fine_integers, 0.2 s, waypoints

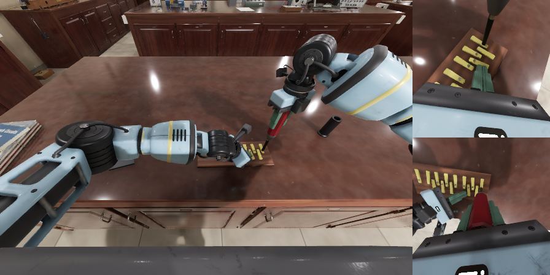R 544 -241 179, -1 0 -100, 38 -92 -1, 33. L 511 -171 31, 27 -65 -71, -93 -38 0, 0. Base. Head 0 50. Camera 203 0 510, 64 0 -77, 0 -100 0
54353,-24116,17937,-30770,-6084,75,3325,51116,-17052,3124,21284,-14315,8848,0,0,0,0,-23,8724

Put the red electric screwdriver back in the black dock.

54346,-24117,17691,-30803,-6065,40,0,51130,-16933,2413,21296,-14302,8813,0,1,-1,0,-30,8726
